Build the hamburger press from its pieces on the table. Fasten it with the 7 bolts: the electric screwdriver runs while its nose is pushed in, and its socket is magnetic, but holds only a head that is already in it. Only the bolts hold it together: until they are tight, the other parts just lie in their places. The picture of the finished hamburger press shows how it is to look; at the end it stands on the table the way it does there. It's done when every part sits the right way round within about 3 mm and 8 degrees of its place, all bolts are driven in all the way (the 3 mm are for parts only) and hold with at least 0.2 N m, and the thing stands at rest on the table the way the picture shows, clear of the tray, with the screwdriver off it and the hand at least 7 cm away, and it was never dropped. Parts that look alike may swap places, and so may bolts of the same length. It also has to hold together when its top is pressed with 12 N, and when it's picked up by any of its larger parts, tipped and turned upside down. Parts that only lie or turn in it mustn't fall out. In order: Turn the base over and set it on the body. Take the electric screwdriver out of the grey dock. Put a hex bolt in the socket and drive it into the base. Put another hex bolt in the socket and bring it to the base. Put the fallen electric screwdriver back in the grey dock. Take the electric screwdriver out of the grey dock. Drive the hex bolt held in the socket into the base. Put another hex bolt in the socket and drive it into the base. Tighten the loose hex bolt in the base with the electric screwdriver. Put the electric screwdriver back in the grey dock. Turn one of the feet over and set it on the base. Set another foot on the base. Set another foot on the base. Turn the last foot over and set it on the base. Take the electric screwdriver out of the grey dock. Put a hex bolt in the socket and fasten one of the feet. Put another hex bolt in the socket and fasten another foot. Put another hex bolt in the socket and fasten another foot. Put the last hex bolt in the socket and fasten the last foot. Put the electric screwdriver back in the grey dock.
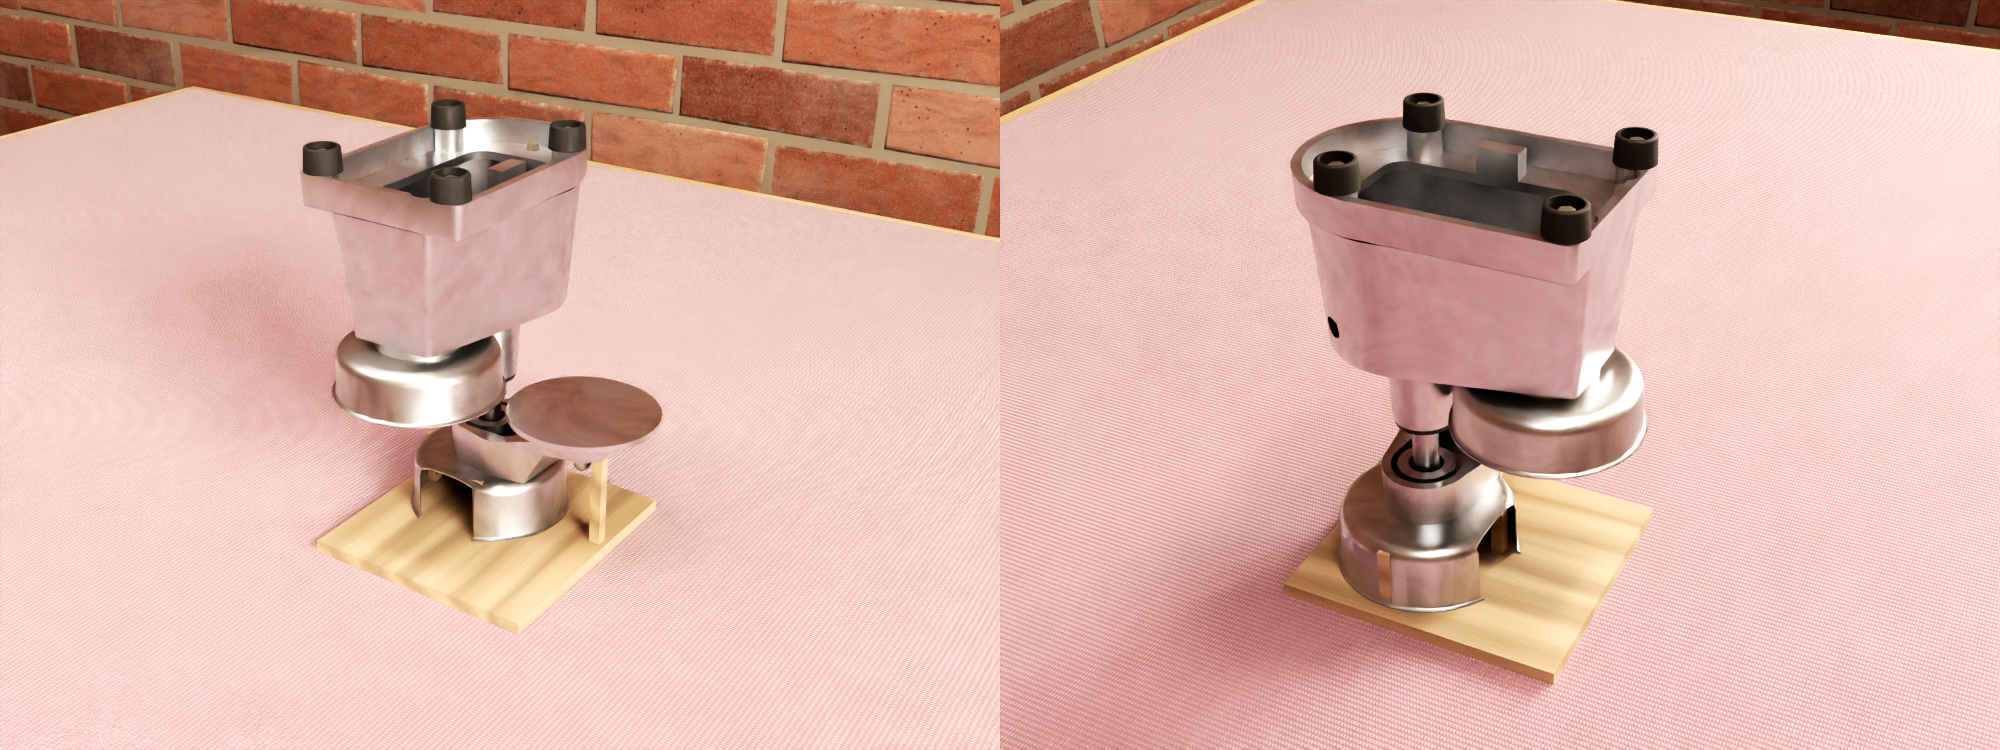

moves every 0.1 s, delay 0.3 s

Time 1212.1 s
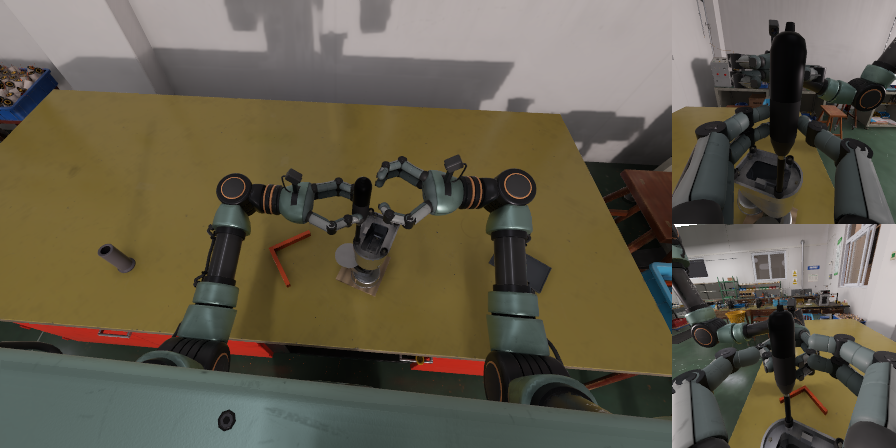C558 R517608333400499501501500600047t500467630i512532631m488532631e568627257 L508619334599501487487501401027t500522645i512479646m488478646e443629264

L500502499
hold
hold
hold
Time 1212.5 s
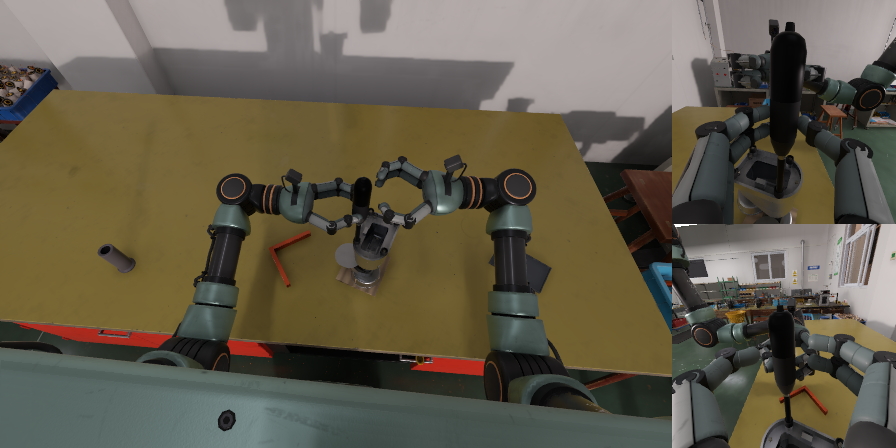C558 R517608333400499501501500600047t500467630i512532631m488532631e568627257 L508619334599501487487501401027t500522645i512479646m488478646e443629264

hold
hold
hold
hold
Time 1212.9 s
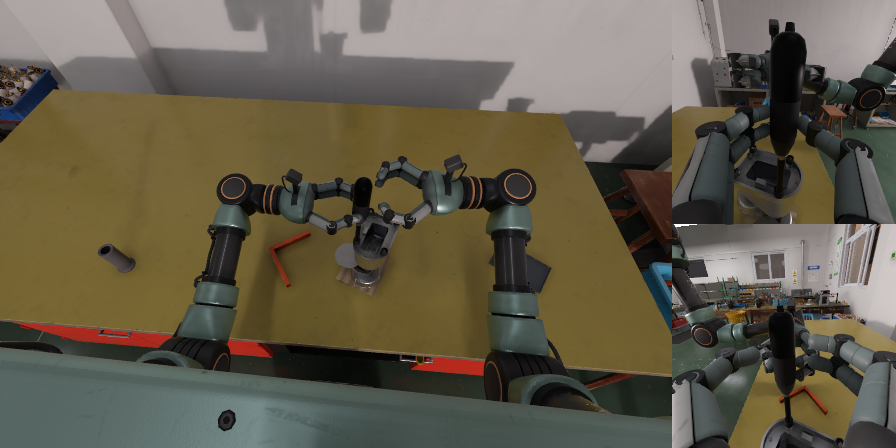C558 R517608333400499501501500600047t500467630i512532631m488532631e568627257 L508619334599501487487501401027t500522645i512479646m488478646e443629264

hold
hold
hold
hold
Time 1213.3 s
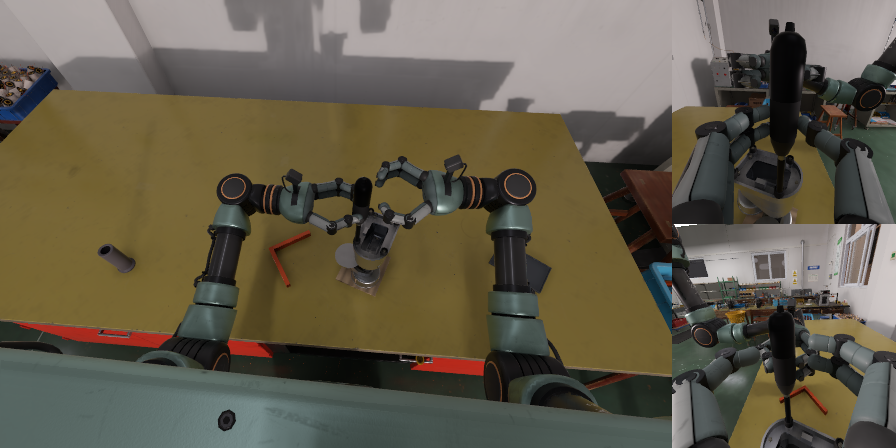C558 R517608333400499501501500600047t500467630i512532631m488532631e568627257 L508619334599501487487501401027t500522645i512479646m488478646e443629264

hold
R498500499
R494501498
R489501498
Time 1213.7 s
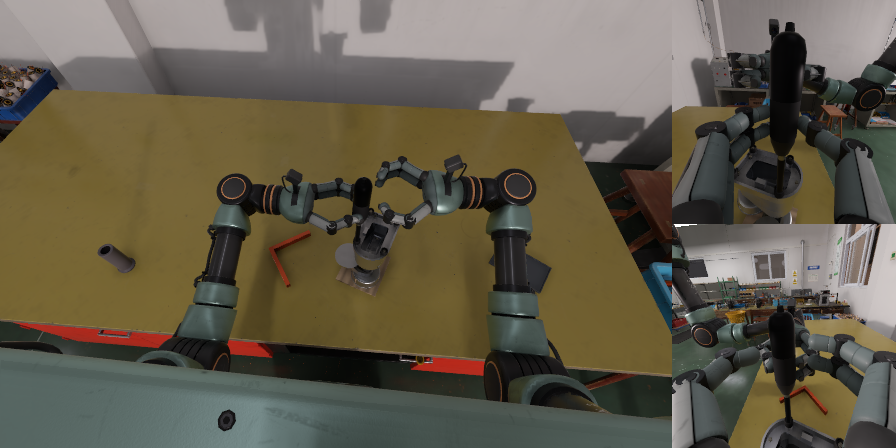C558 R517608333400499501501500600047t500467630i512532631m488532631e568627257 L508619334599501487487501401027t500522645i512479646m488478646e443629264

R484501498
R482502499
R483502499
R487500499
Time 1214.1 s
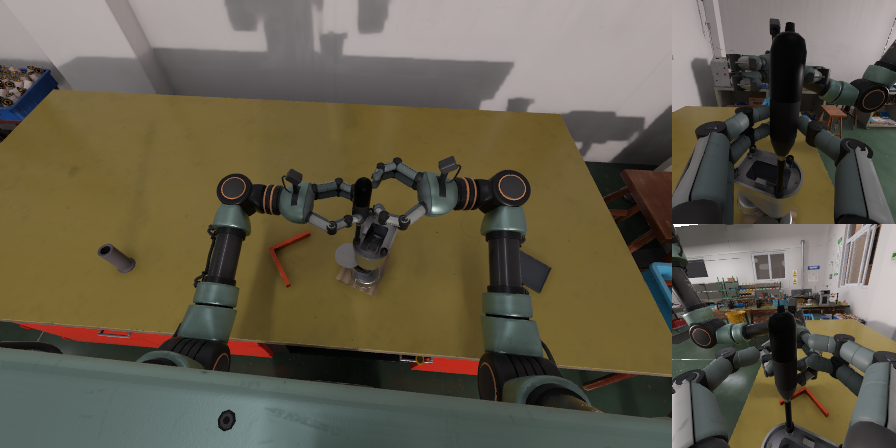C558 R513609333400499501501500600047t500467630i512532631m488532631e564628256 L508619334599501487487501401027t500522645i512479646m488478646e443629263

R492499499
R497500499
hold
hold
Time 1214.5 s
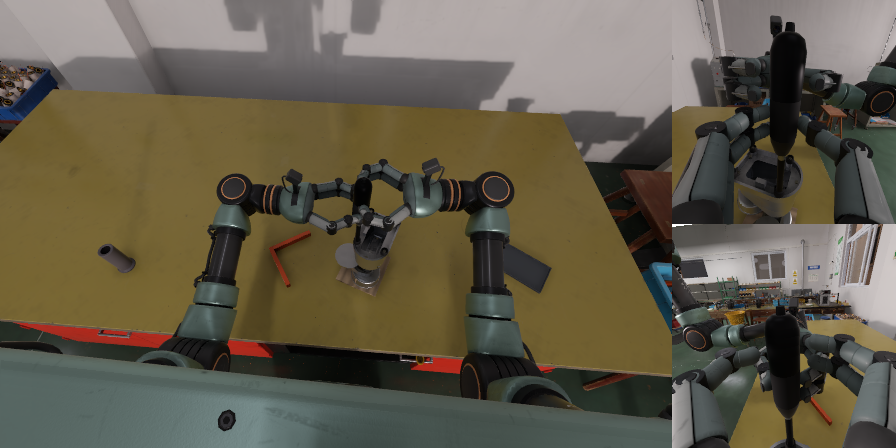C558 R508610333400499501501500600047t500467630i512532631m488532631e559628256 L508619334599501487487501401027t500522645i512479646m488478646e443629263

R500499499t500503500i500497500m500496500
Rt500504500i500496500
Ri500495500m500495500
Rt500501500i500499500m500499500
Rt500504499i500497499m500497499
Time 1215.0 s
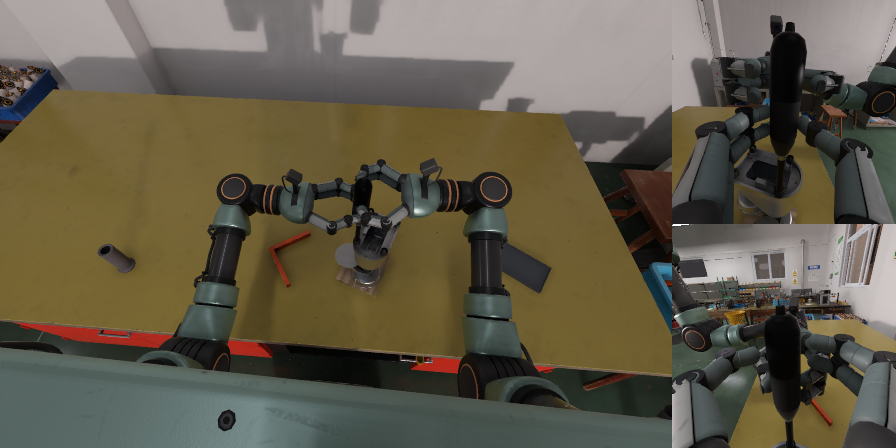C558 R508610333400499501501500600045t500469630i512531631m488530631e559628256 L508619334599501487487501401027t500522645i512479646m488478646e443629264

Rt500508497i500495498m500495498
Rt500511496i500492497m500492497
hold
Rt500508497i500494498m500493498
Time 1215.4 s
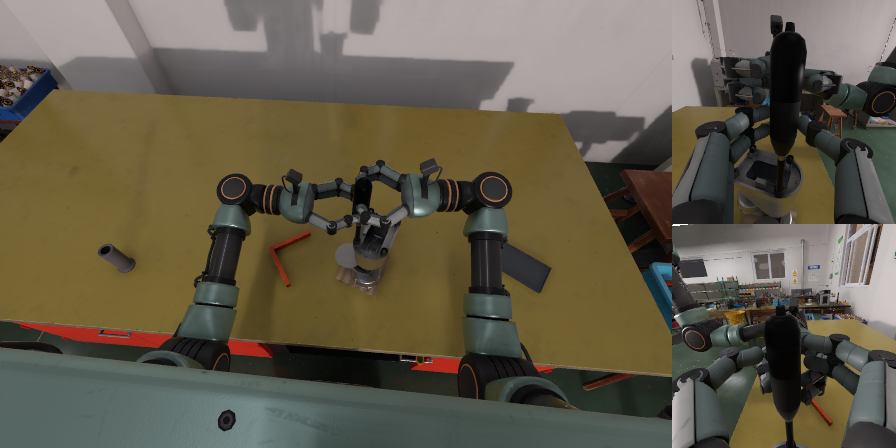C558 R508610333400499501501500600038t500472629i512527631m488527630e559628256 L508619334599501487487501401027t500522645i512479646m488478646e443629264

R501499499t500510496i500491497m500491497
hold
Rt500512495i500489496m500489496
hold
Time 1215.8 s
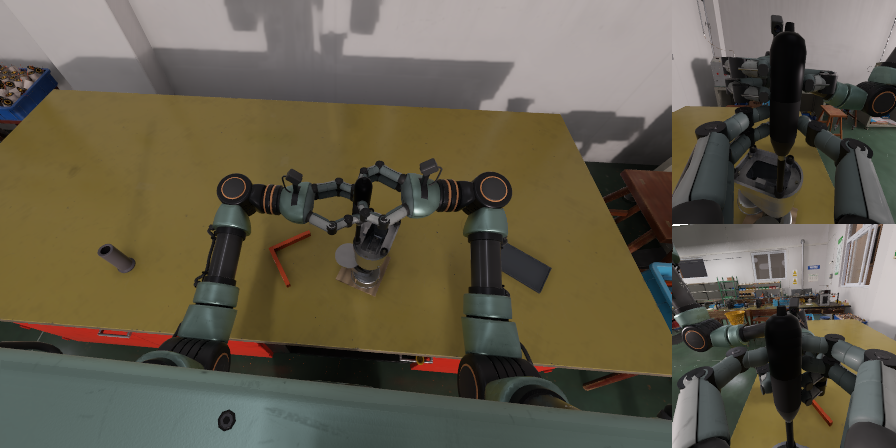C558 R508610333400499501501500600028t500478628i512523629m488523629e559628256 L508619334599501487487501401026t500522645i512478646m488478646e443629264

Rt500513494m500488496 L499502499
hold
hold
hold
hold
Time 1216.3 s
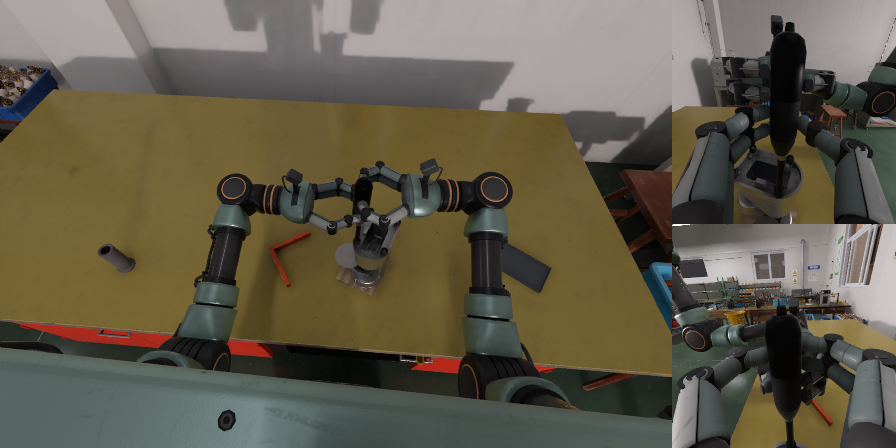C558 R508610333400499501501500600027t500479628i512522629m488522630e559628256 L508619334599501487487501401026t500522645i512479646m488478646e443629264

hold
Ri500489496
hold
R500500499
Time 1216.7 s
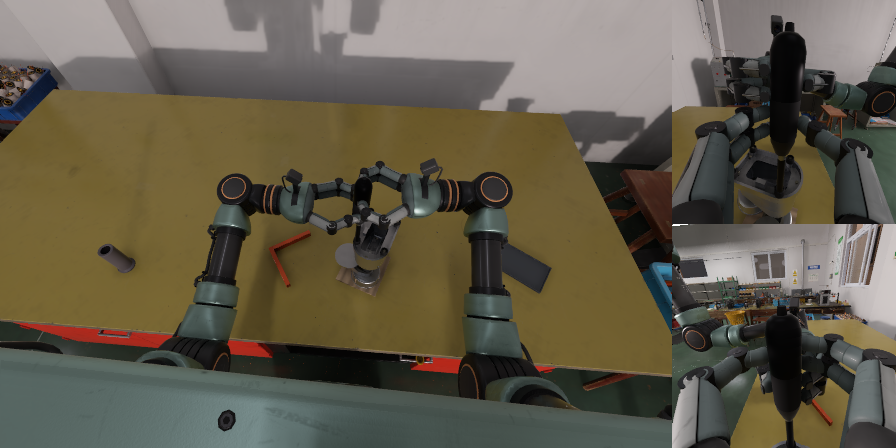C558 R508610333400499501501500600027t500479628i512522629m488522630e559628256 L508619335599501487487501401026t500522645i512479646m488478646e443629264

hold
R500501499 L500501499
hold
R500501499
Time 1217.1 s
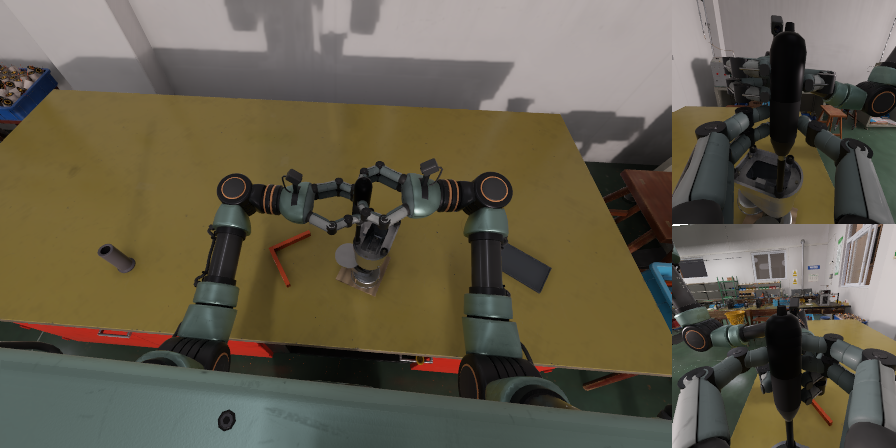C558 R508610333400499501501500600027t500479628i512522630m488522630e559628256 L508619335599501487487501401027t500522645i512479646m488478646e443629264

hold
R500501499
L500501499
R500501499
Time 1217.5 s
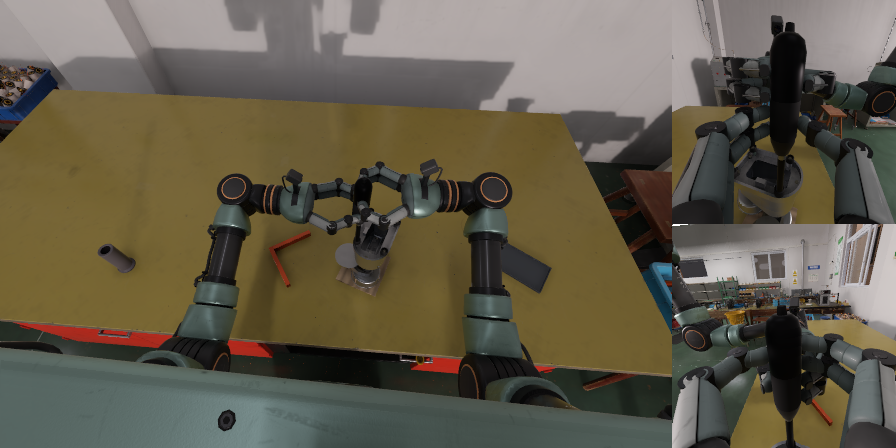C558 R508610333400499501501500600027t500479628i512522630m488522630e559628256 L508620335599501487487501401027t500522645i512479646m488478646e443629264

hold
R500501499 L499501499
hold
R500501499 L500501499
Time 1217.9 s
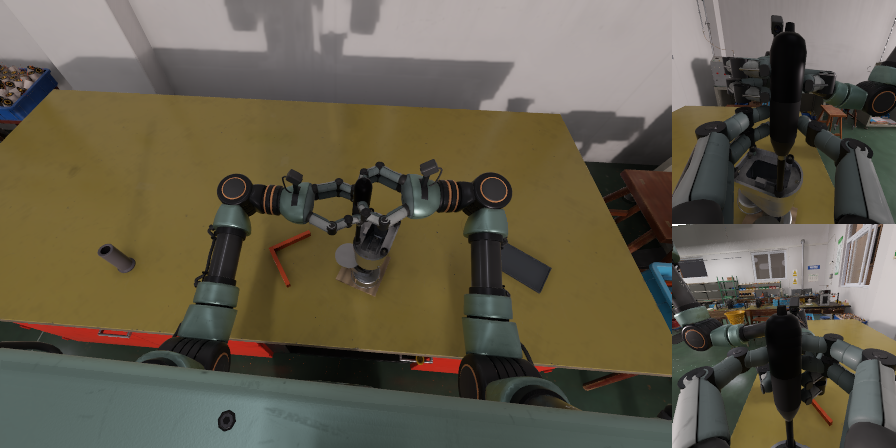C558 R508610333400499501501500600027t500479628i512522630m488522630e559628256 L508620335599501487487501401027t500522645i512479646m488478646e443629264

hold
R501501499
L500501499
R500501499
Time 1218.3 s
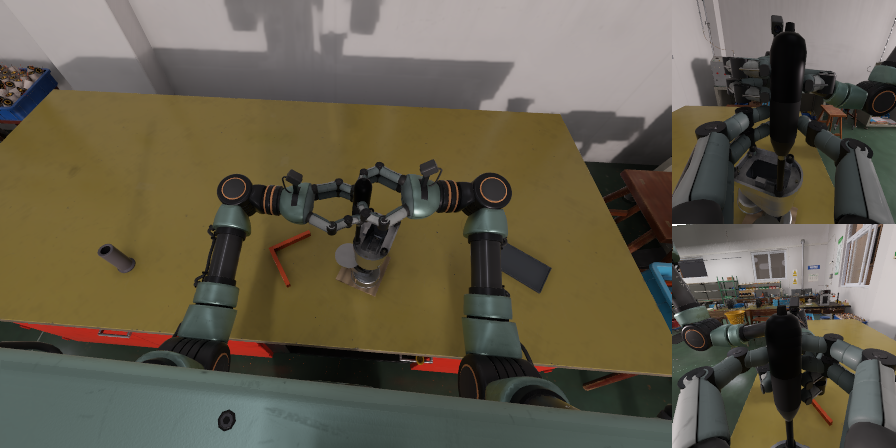C558 R508611333400499501501500600027t500479628i512522630m488522630e559628256 L508620335599501487487501401026t500522645i512479646m488478646e443629264

Ri500488494m500487493 Lt500477490m500515496
Rt500511496m500487494
R500502499t500512495 L500501498m500516495
Ri500489495
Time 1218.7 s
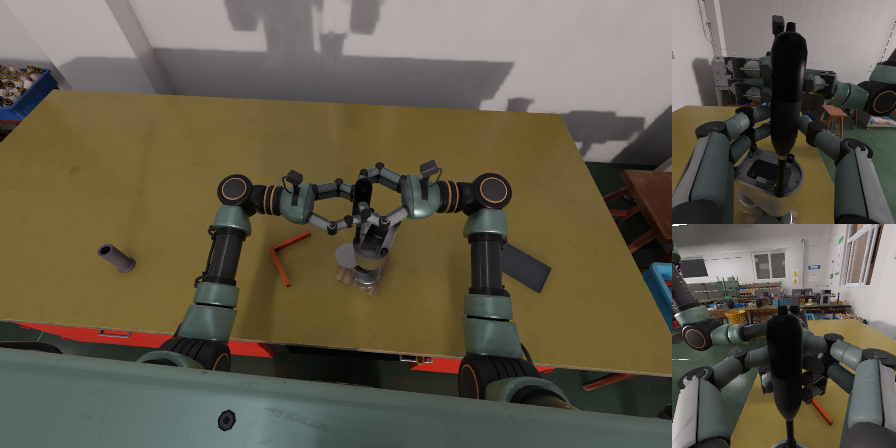C558 R508611333400499501501500600026t500479628i512522630m488523630e559628256 L508620335599501487487501401026t500522645i512479646m488479646e443629263

R500501499 L500501499
R500501499500500500500
hold
L500501499
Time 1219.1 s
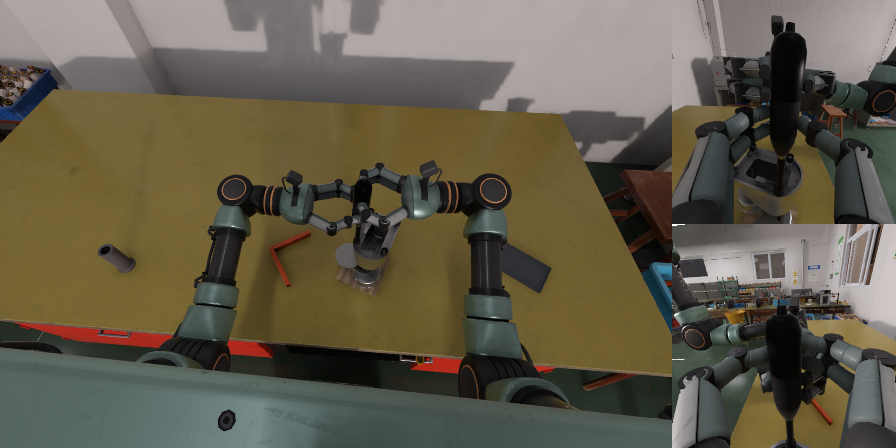C558 R508611333400499501501500600026t500479628i512522630m488522630e559628256 L508620335599501487487501401026t500522645i512479646m488478646e443629263

hold
hold
hold
hold
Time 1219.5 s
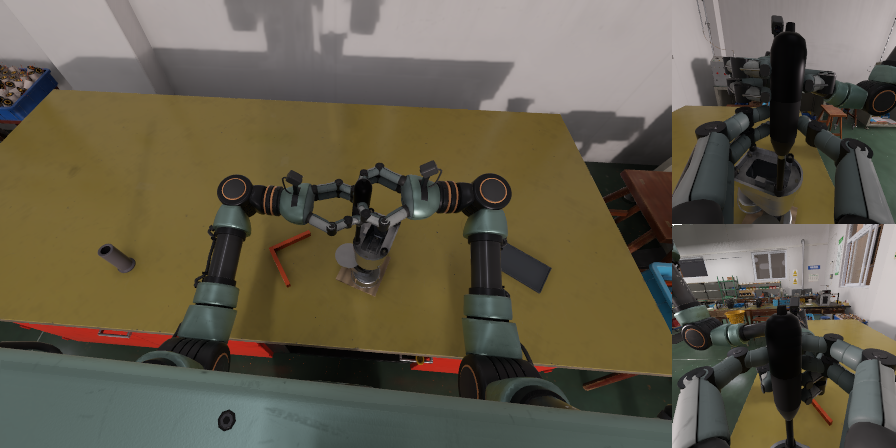C558 R508611333400499501501500600026t500479628i512522630m488522630e559628256 L508620335599501487487501401026t500522645i512479646m488478646e443629264

hold
L500502499
hold
Rm500488494 L500501499
R501501499
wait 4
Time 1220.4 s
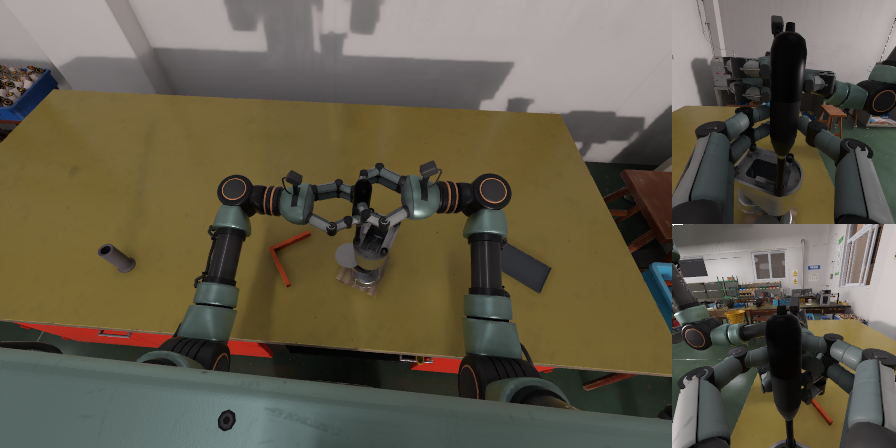C558 R508611333400499501501500600026t500479628i512522630m488522630e559628256 L508620335599501487487501401026t500522645i512479646m488478646e443629264

hold
hold
hold
hold
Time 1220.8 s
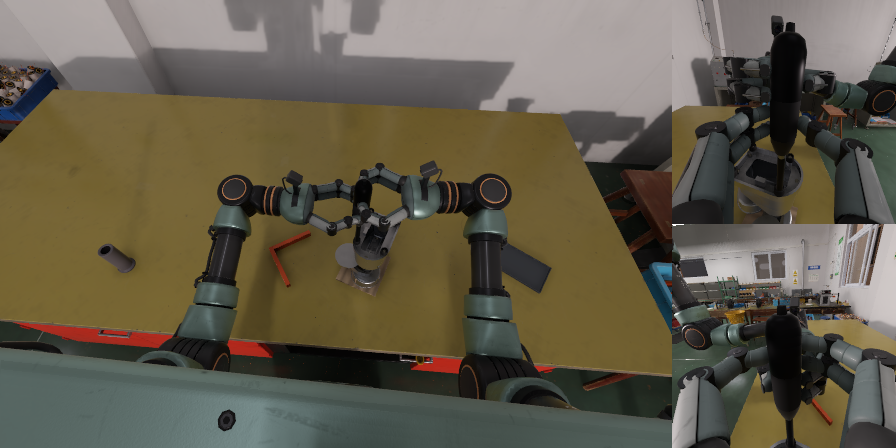C558 R508611333400499501501500600026t500479628i512522630m488522630e559628256 L508620335599501487487501401026t500522645i512479646m488478646e443629264

hold
hold
hold
hold
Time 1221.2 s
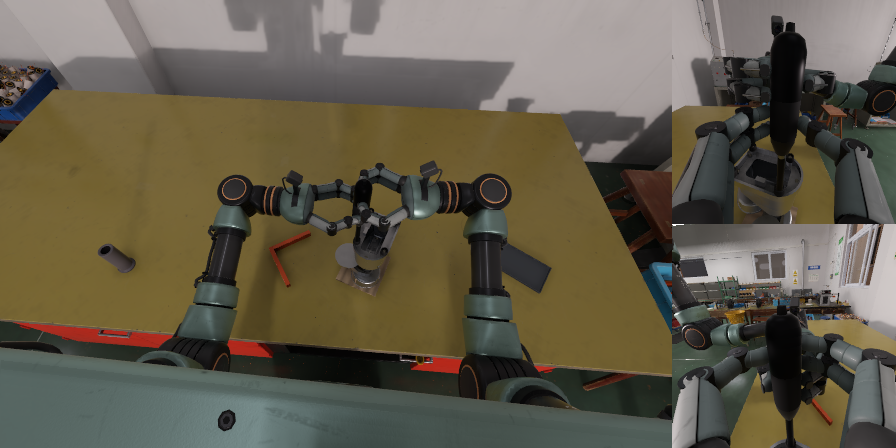C558 R508611333400499501501500600026t500479628i512522630m488522630e559628256 L508620335599501487487501401026t500522645i512479646m488478646e443629264

hold
hold
hold
hold
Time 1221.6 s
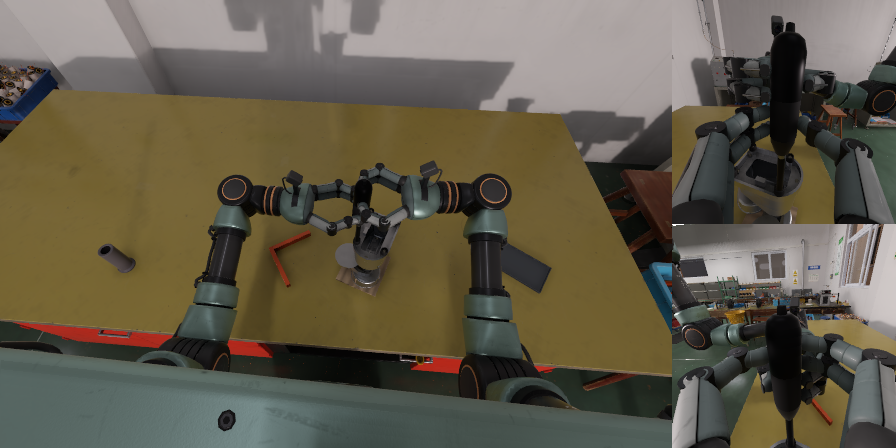C558 R508611333400499501501500600026t500479628i512522630m488522630e559628256 L508620335599501487487501401026t500522645i512479646m488478646e443629264

hold
hold
hold
hold
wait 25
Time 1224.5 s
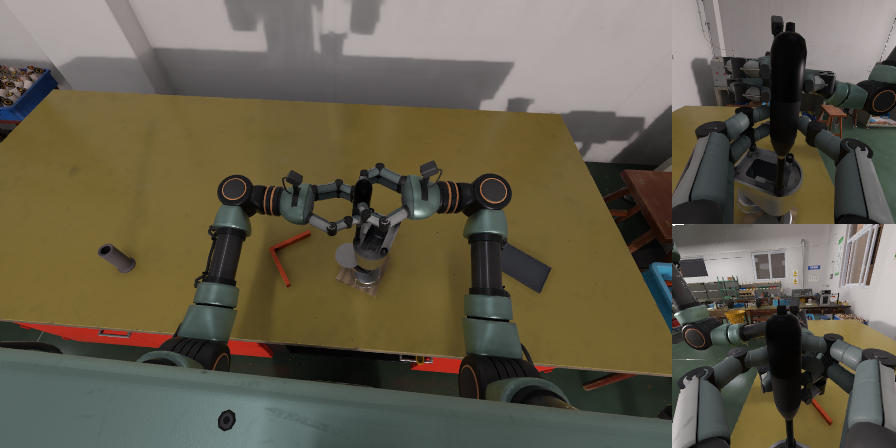C558 R508611333400499501501500600027t500478628i512522630m488522630e559628256 L508620335599501487487501401026t500522645i512479646m488478646e443629264

Rt500509496i500492497m500491496
R500501500t500503499i500498499m500497499 L500500499m500517494
Rt500499500i500501500m500501500
Rt500498500i500502500m500502500
R501501499t500500499i500501500m500501500 L500500499
R504501499t500499500i500501500m500501500 L500499499
R507500499t500495501i500504500m500504500 L500497499
R513500500t500489502i500509501m500509500 L499494499
R517500499i500507500m500510500 L499492499
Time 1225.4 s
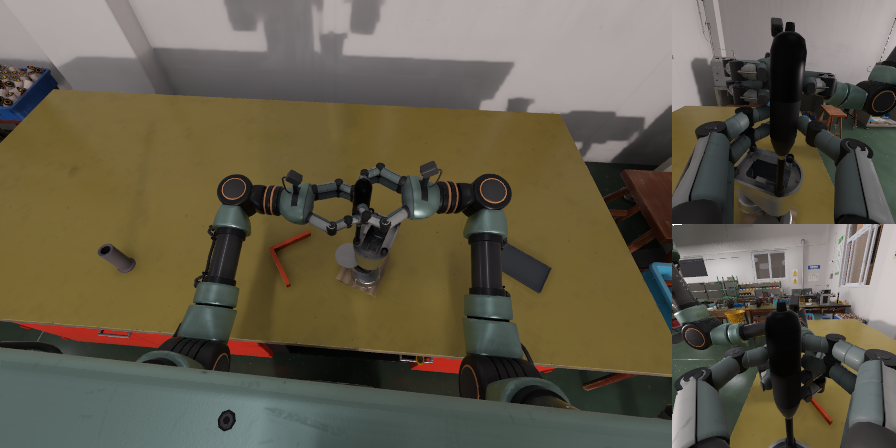C558 R508611333400499501501500600031t500476628i512524630m488524630e560628256 L508620334599501487487501401026t500522645i512479646m488478646e443629264

R519500499t500495501m500507500 L500488499
R518498498t500499500m500502500 L501486498
R514498498t500500499m500499500 L500489498
R509499498 L500493498
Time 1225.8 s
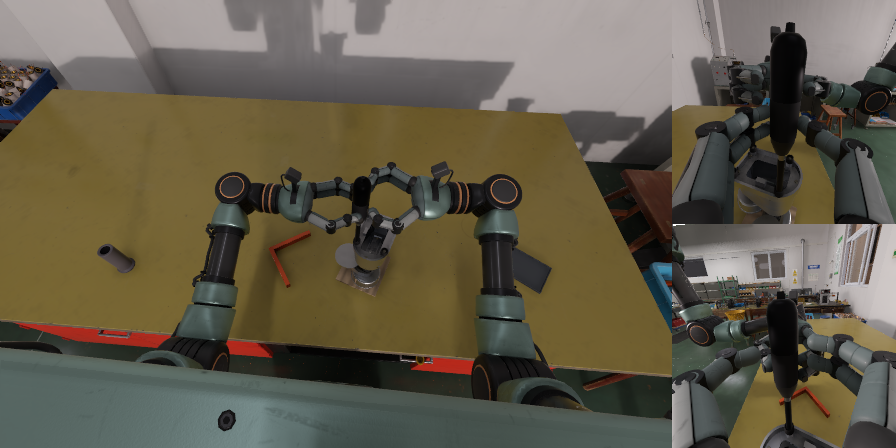C558 R515612332400499501501500600049t500467630i512531631m488533631e566628255 L508617334599501487487500401026t500522645i512479646m488478646e443629263

R503499499 L500496499
Rm500499500
hold
hold
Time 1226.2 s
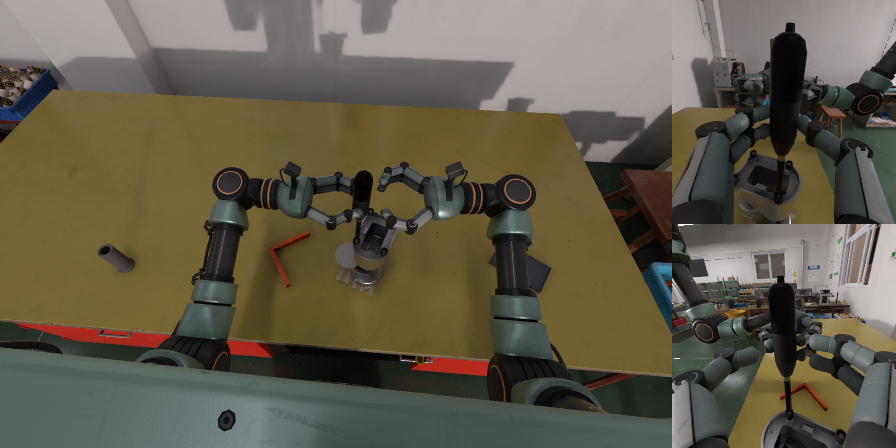C558 R519612332400499501501500600049t500467629i512532630m488533631e570627255 L508615334599501487487500401026t500522645i512479646m488478646e443629264

R500499498
hold
hold
L499499499
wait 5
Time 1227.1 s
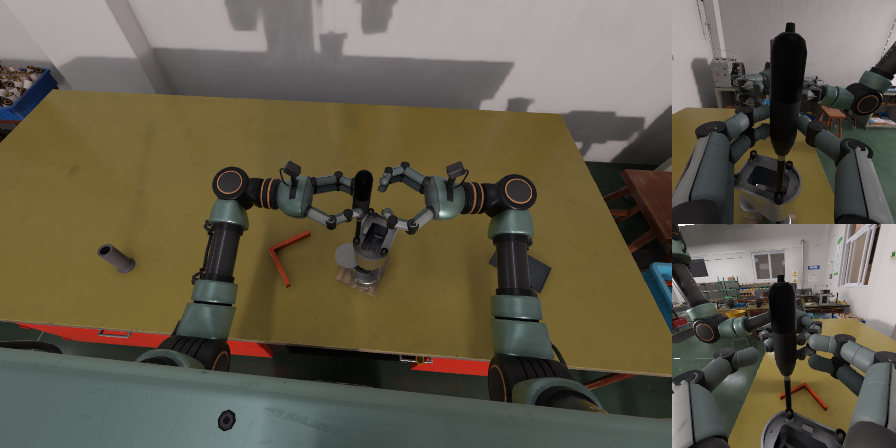C558 R519612332400499501501500600048t500467629i512532630m488532631e570627255 L508615334599501487487500401026t500522645i512479646m488478646e443629264

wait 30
B500502500
B500508500
B500517500
B500528500
B500539500
B499548500
B499555500
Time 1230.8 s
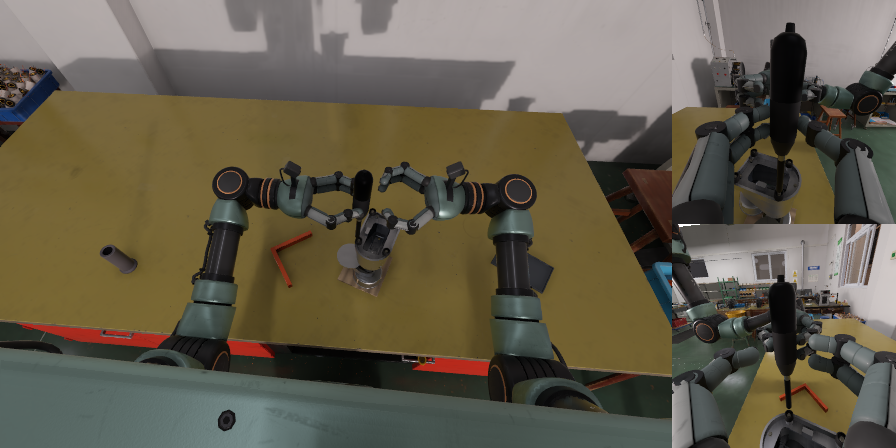C558 R518612332400499501501500600048t500467629i512532630m488532631e566627255 L508615334599502487487500401026t500522645i512479646m488478646e439629264

B499562500
B500566500
B500570500
B500570500
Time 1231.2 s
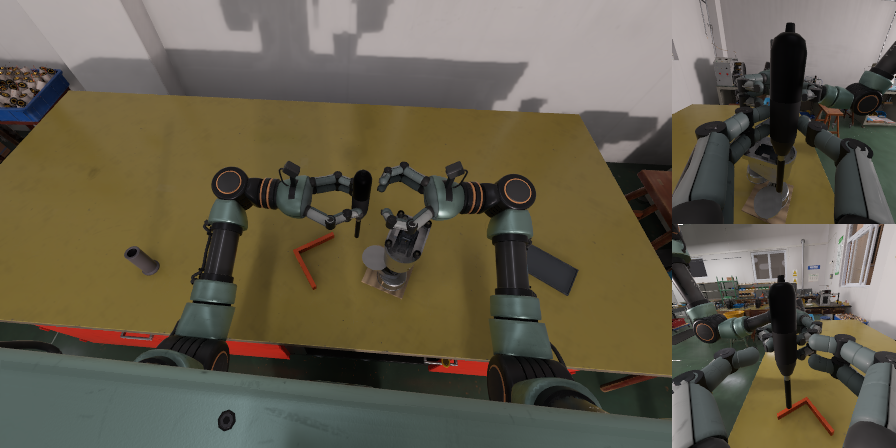C558 R519611332400499501501500600048t500467629i512532630m488532631e566627255 L508615334599501487487500401026t500522645i512479646m488478646e439629264

B499572500
B499569500
B499567501
B500562501
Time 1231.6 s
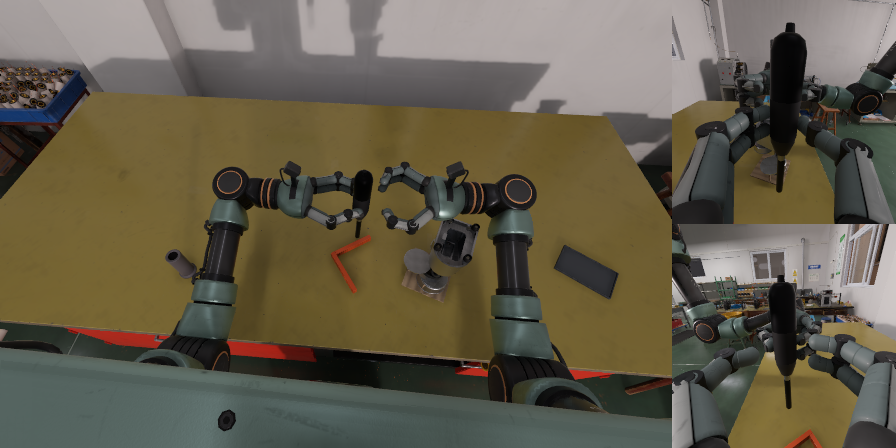C558 R519612332400499501501500600048t500467629i512532630m488532631e566627255 L508615334599501487487500401026t500522645i512479646m488478646e439629264

B500555500
B500546500
B499536500
B500527500
